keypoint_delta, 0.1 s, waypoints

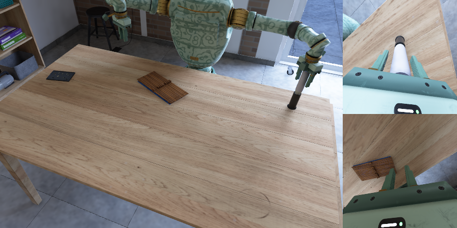R -261 681 1354, 0 100 0, -66 0 75, 27. L 668 773 1082, 0 100 0, 38 0 -93, 60. Base. Camera 948, 0 68 73, 100 -1 0

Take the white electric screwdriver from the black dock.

R500500500500500500500500500 L501499499483500539514499465 B500500501
